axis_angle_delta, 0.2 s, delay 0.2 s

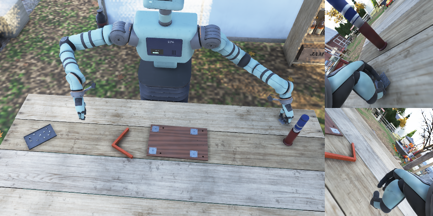R 451 -381 880, 0 0 -100, 99 16 0, 4, tips 15 27 90, 15 52 92, 6 37 62. L 297 690 759, 0 0 -100, -86 -51 0, 0, tips 14 -31 90, 15 -47 91, 6 -36 59. Base. Camera 1201 86 1905, -63 -6 -77, -9 100 0

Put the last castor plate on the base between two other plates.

right position: 0.0 0.0 0.0; rotation: 0.22 0.69 0.69 0.2; thumb: 0.0 0.0 0.0; index: 0.0 0.0 0.0; middle: 0.0 0.0 0.0
left position: 0.0 -0.1 1.9; thumb: 0.0 -0.1 0.0; index: 0.0 0.1 0.0; middle: 0.0 0.0 0.0
